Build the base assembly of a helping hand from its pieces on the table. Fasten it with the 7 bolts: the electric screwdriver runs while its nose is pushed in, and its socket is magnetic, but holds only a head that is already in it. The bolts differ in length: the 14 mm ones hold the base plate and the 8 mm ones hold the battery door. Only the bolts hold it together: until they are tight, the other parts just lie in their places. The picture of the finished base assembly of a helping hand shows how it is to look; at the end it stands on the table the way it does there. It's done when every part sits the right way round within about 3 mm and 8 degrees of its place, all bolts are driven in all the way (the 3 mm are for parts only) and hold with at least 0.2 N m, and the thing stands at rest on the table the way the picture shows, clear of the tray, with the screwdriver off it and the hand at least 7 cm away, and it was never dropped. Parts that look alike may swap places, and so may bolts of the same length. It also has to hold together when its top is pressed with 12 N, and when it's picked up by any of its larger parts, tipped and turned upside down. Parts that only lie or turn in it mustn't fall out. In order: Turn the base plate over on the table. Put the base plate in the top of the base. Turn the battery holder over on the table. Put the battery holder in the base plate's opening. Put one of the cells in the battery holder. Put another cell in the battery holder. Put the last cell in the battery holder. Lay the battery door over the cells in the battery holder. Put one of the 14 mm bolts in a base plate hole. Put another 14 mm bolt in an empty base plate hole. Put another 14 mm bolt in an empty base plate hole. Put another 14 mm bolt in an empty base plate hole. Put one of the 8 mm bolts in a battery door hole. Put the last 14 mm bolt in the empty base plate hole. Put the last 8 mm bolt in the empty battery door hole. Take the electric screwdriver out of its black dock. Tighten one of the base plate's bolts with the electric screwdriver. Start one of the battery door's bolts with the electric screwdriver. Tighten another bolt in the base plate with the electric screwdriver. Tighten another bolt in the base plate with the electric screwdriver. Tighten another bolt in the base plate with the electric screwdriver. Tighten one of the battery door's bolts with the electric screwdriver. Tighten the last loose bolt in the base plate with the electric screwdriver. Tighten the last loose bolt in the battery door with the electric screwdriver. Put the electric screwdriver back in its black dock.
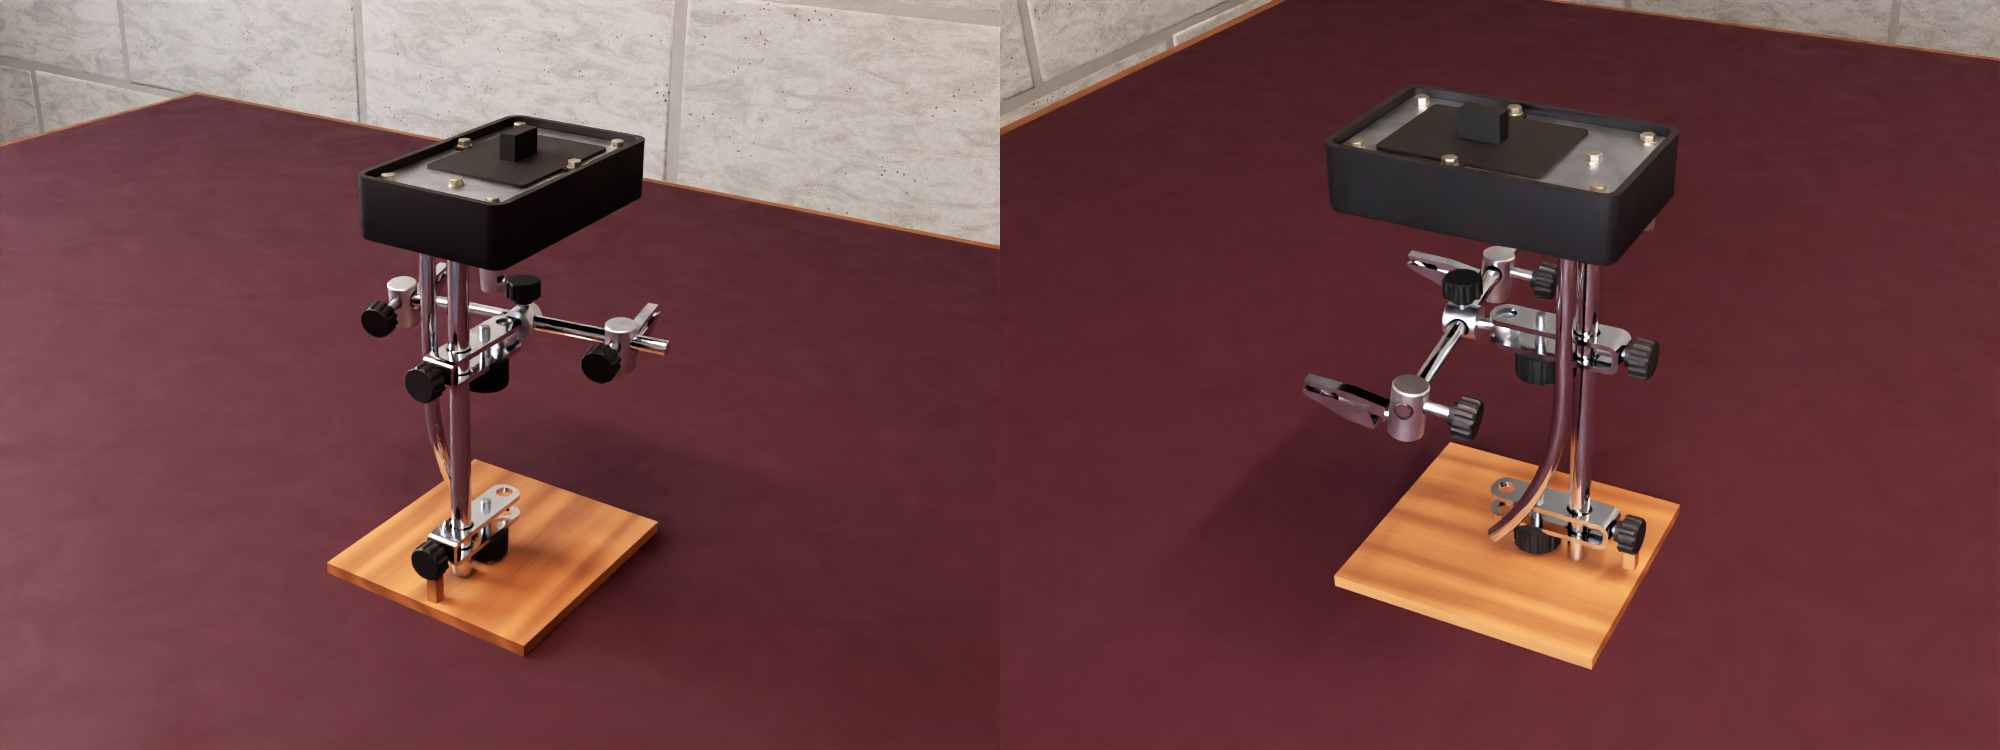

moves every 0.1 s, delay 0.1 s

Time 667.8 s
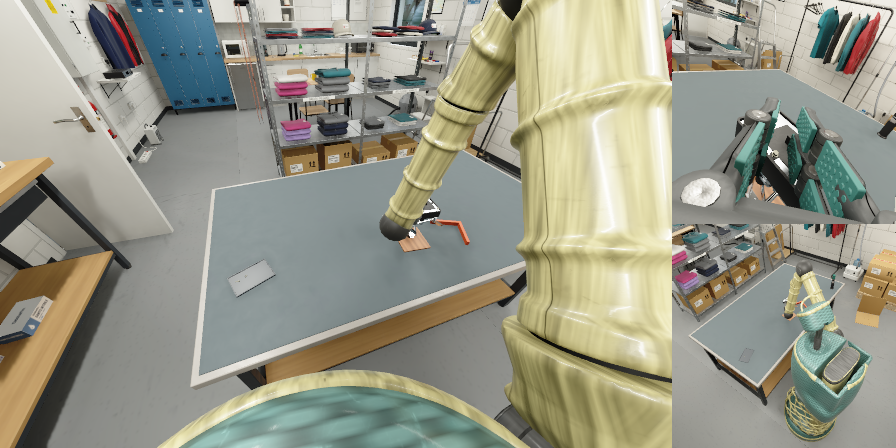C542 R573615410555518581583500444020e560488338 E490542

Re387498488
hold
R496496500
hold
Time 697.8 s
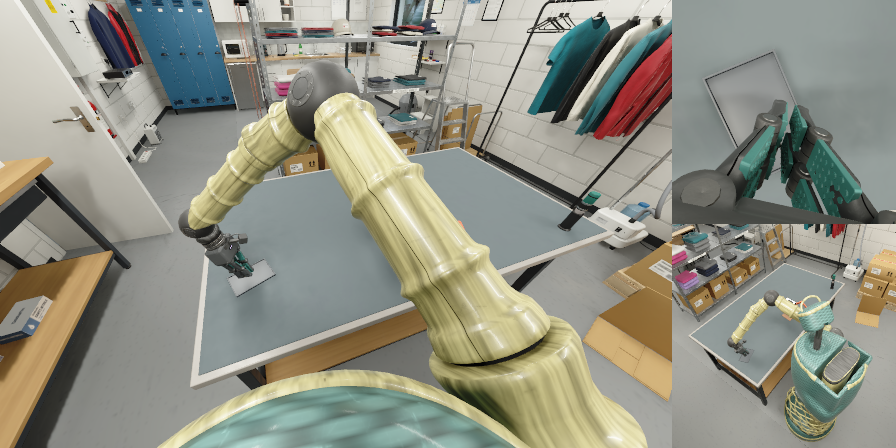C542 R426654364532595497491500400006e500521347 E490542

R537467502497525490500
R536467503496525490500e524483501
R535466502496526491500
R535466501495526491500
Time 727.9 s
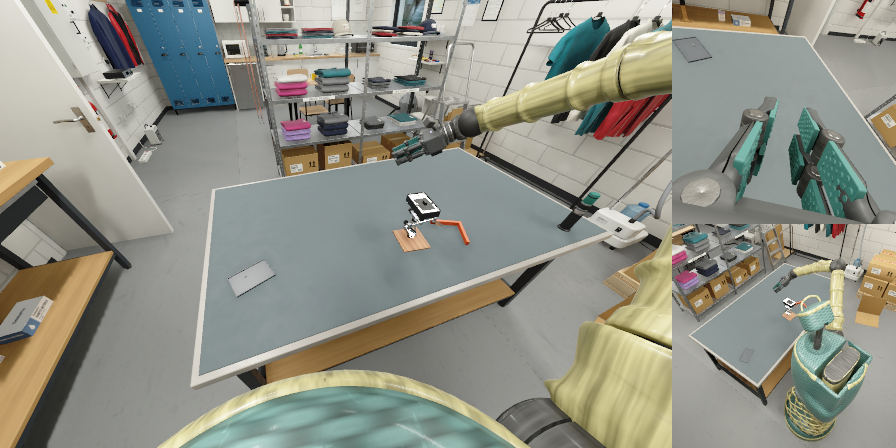C542 R555588438420556520521494598024e623500322 E490542

R449487490503488492500e472487509
R446488489503486491500e467486510
R442489486504485490500e464486510
R439491483504485490500e462486509
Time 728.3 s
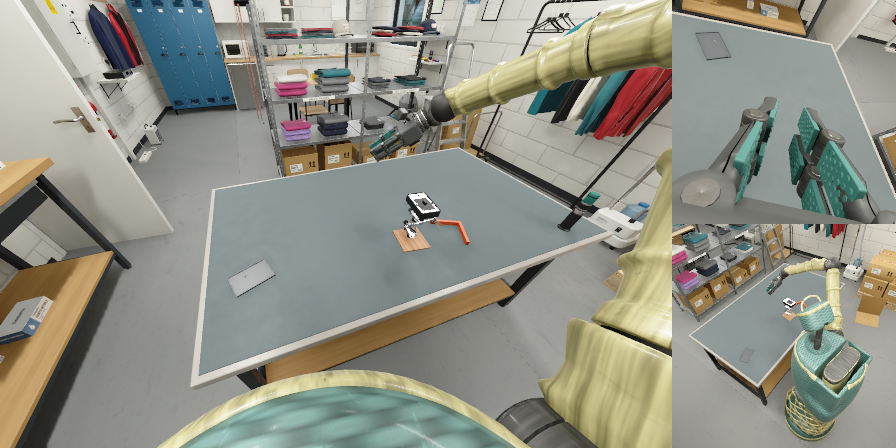C542 R533583434424565509501488599024e611495325 E490542

R438492480504484490500e460487509
R437494478504483490500e458488509
R435497476504483489500e457489508
R434499472505483489500e455490507
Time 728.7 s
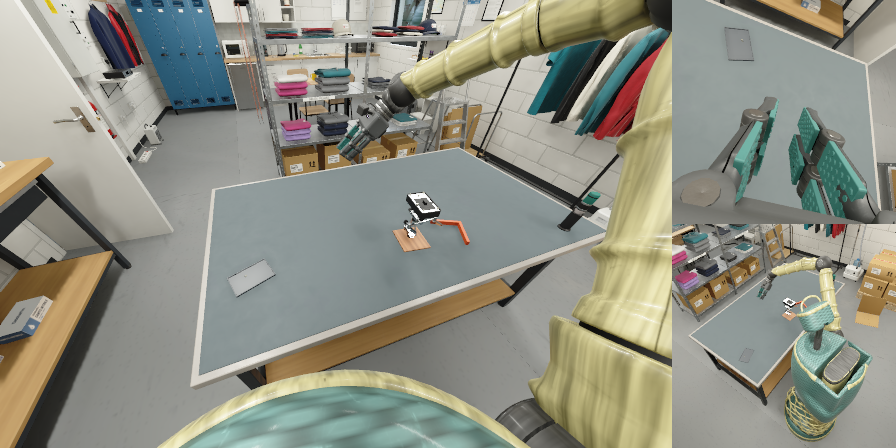C542 R506579426435576496475484595024e594489329 E490542

R436501470505483489500e455491506
R438503468505483489500e454493505
R439506467505483489500e453494504
R441507465505483490500e453496503
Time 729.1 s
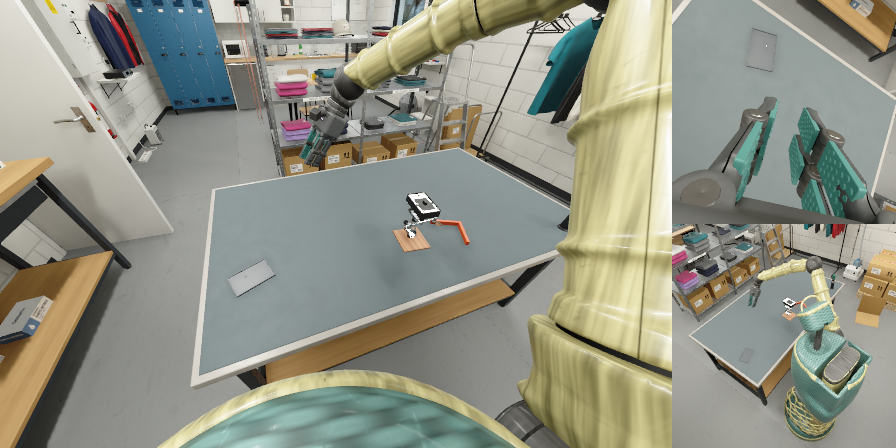C542 R478580413452587487448484584024e573485332 E490542

R443508464505483490500e454497501
R447510463505484490500e456499500
R450511464505485491500e458500499
R454511465505485492500e460501498
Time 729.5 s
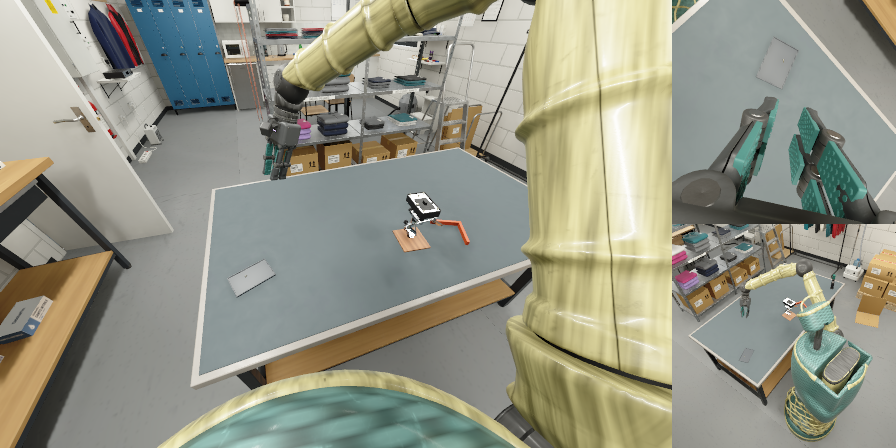C542 R453584397470594484426488566024e553483333 E490542

R458510465504486493500e463502498
R461511466504487494500e465503497
R465511469504489494500e468503497
R470510471504490495500e472504497
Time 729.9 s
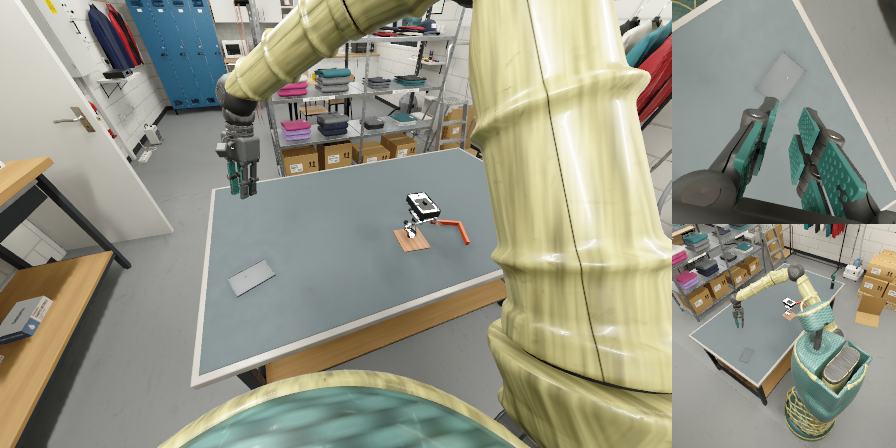C542 R434589382485598486413493548024e536484332 E490542

R473509474503490496500e475503496
R478508477503492497500e478504497
R482507481502494497500
R486506484502495498500e486503498
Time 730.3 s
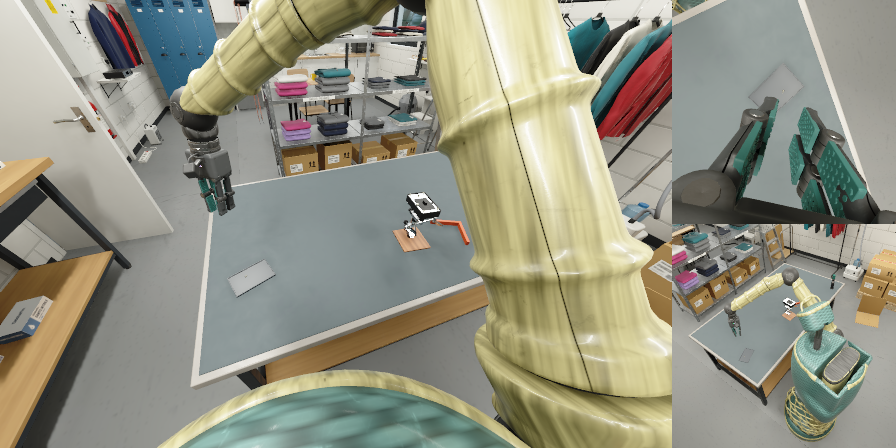C542 R421593370494599490406498534024e522486329 E490542

R489504488502496498500
R493502492501497499500
hold
R500500499
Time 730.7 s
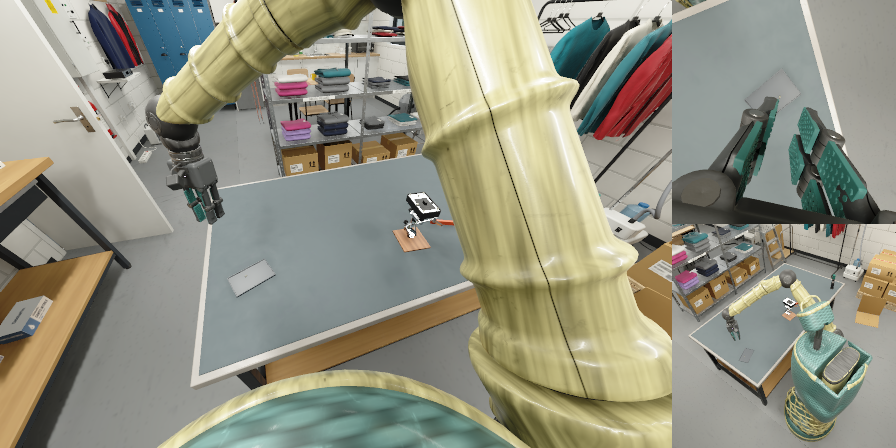C542 R417595365498600492404500529024e519486328 E490542

hold
hold
hold
hold
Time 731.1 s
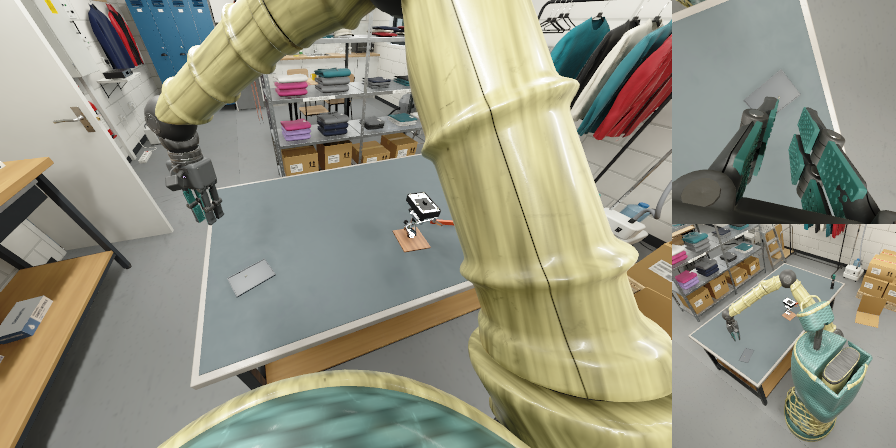C542 R417595365497600492404500528024e519486328 E490542

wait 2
R500500500500500500504
R500505500
R500513500
R500526499e495511509
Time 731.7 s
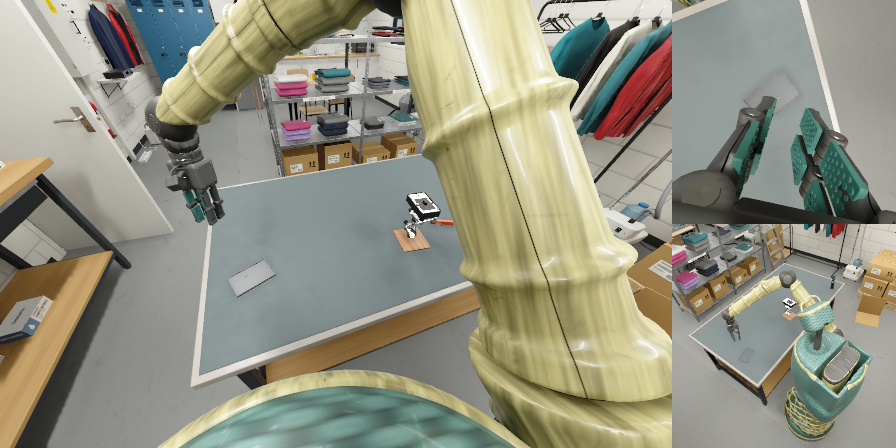C542 R417596365497600492404500528028e518486329 E490542

R500536498
R500544499499500500500
R499546500500500500505
R500548500e486520513
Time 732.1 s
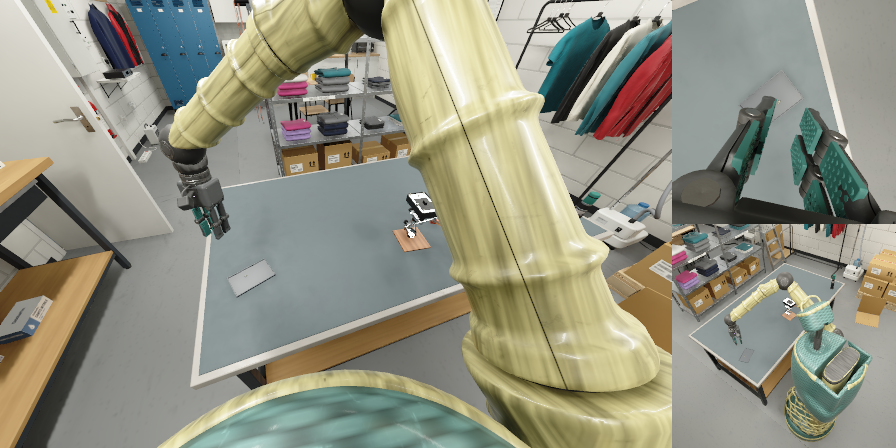C542 R417610365498600491404500528028e515492333 E490542

R501548501
R501548501
R499548501e485525512
R500547501
